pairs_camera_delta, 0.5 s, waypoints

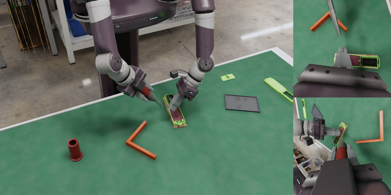R -2 -15 1048, 51 40 76, -49 86 -13, 32. L 105 38 1164, -51 76 40, -11 -52 85, 2. Base. Camera 1682, 1 -72 -69

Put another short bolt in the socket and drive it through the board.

R: position x=+0 y=+0 z=+0 rotation rx=+0.1 ry=+0.1 rz=+0.0 grip=-10 | L: position x=-26 y=-2 z=-2 rotation rx=+10.4 ry=-17.5 rz=-7.7 grip=-2 | base forward=+0 left=-1 turn_left=+0.0
